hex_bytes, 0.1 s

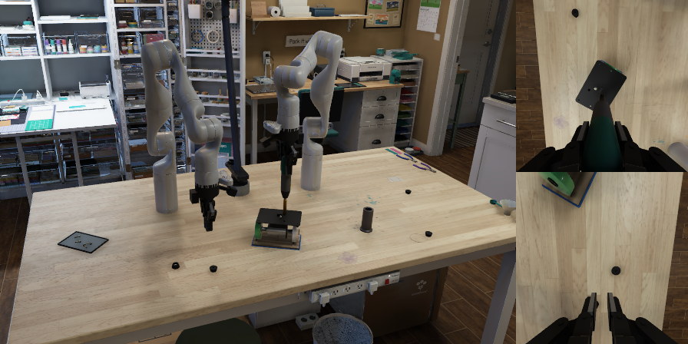R -152 731 1297, 0 100 -1, 36 -1 -93, 15. L 105 602 1465, 0 100 0, -37 0 93, 35. Camera 891, 0 39 92, 100 -1 0

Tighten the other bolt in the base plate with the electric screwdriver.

800800800800800800D307FE800798800800800FFF
